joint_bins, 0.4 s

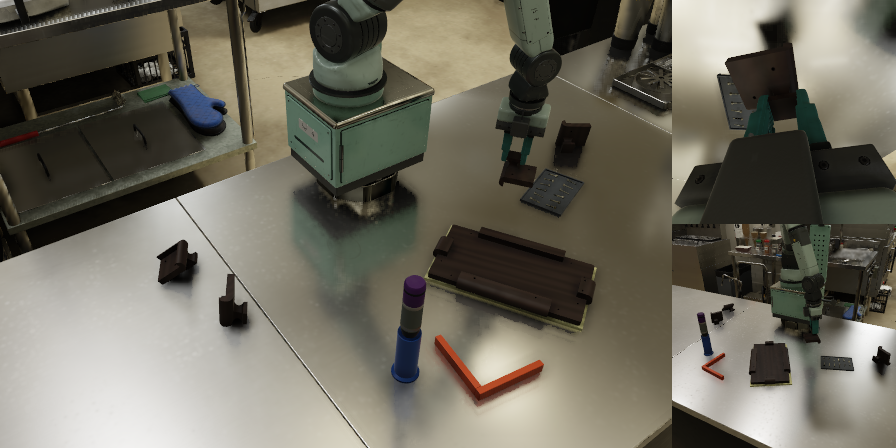R joints -14 38 28 130 -37 20 127, 274 208 138, -5 7 -100, -82 -58 0, 28. Camera 972 -709 882, -63 42 -65, 56 83 0

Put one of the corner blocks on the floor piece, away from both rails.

162 126 111 149 119 107 101 0
